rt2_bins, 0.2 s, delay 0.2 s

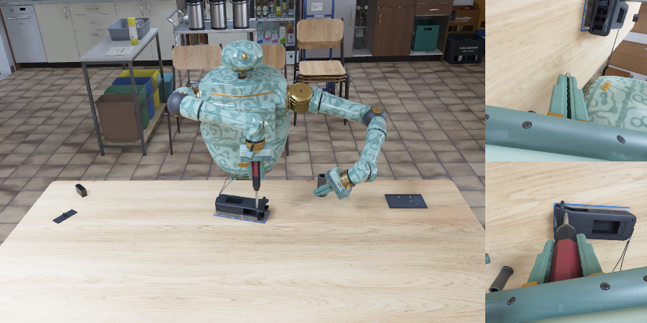R 469 62 205, -3 0 -100, 4 -100 0, 30. L 400 297 85, -21 -79 -57, -25 -52 82, 2. Base. Camera 1936 128 1078, -87 -7 -48, -6 100 -4

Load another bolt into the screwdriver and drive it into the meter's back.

0 125 133 145 128 128 128 255 133 100 125 97 76 104 254 128 128 128
